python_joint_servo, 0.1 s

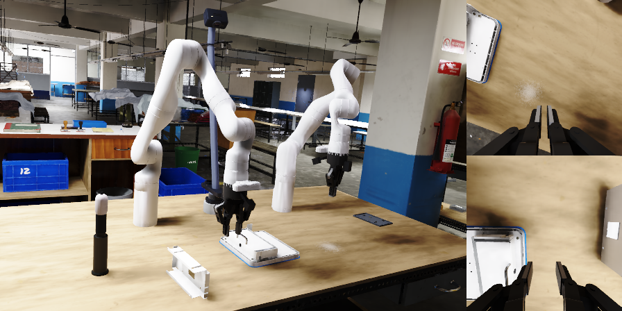R joints 14 32 -9 102 7 46 -22, 481 -172 123, 1 1 -100, 7 -100 -1, 36. L joints -41 30 -68 109 32 62 115, 420 287 201, 0 0 -100, -42 91 0, 8. Camera 1456 -725 551, -86 47 -18, 47 88 8
right.servo_j([0.240, 0.551, -0.165, 1.780, 0.114, 0.806, -0.391])
right.gripper.move(0.036)
left.servo_j([-0.712, 0.523, -1.182, 1.910, 0.551, 1.086, 2.008])
left.gripper.move(0.008)

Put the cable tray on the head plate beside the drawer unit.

right.servo_j([0.128, 0.557, -0.170, 1.747, 0.107, 0.839, -0.266])
right.gripper.move(0.043)
left.servo_j([-0.711, 0.523, -1.181, 1.909, 0.551, 1.087, 2.008])
left.gripper.move(0.009)
